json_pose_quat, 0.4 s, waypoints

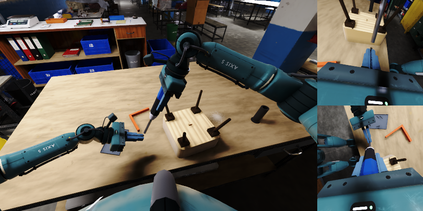R 449 12 289, -9 36 -93, 98 18 -3, 31. L 427 92 112, 24 -88 -42, -97 -26 0, 2. Base. Head 2 43. Camera 112 3 598, 73 3 -68, 4 -100 0
{"right": {"position": [0.449, 0.012, 0.289], "rotation": [0.154, -0.631, -0.752, -0.109], "gripper": 0.031}, "left": {"position": [0.427, 0.092, 0.112], "rotation": [0.328, 0.669, -0.512, 0.428], "gripper": 0.002}, "base": [0.000, 0.000, 0.000], "head": [0.036, 0.752]}

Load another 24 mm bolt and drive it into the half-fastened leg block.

{"right": {"position": [0.449, 0.012, 0.291], "rotation": [0.154, -0.631, -0.752, -0.110], "gripper": 0.000}, "left": {"position": [0.429, 0.090, 0.119], "gripper": 0.005}, "head": [0.039, 0.752]}
